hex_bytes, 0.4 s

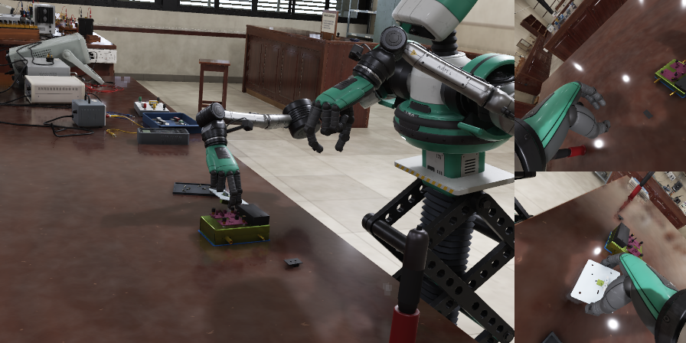R -38 510 1614, 2 100 5, 41 4 -91, 78, tips 15 0 125, 23 98 126, 6 89 125, -10 42 57, -21 42 52. L 157 262 1213, 0 100 0, 93 0 36, 31, tips 15 -24 124, 24 -69 125, 6 -70 125, -10 -41 66, -21 -39 60. Base. Camera 540, 2 26 97, 100 -8 0

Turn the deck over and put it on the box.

7FE80482680487A7FC57A800800800800800800800800800800800800800800800800800800800800800AD9800800800800800800800800800800800800800800800800800800
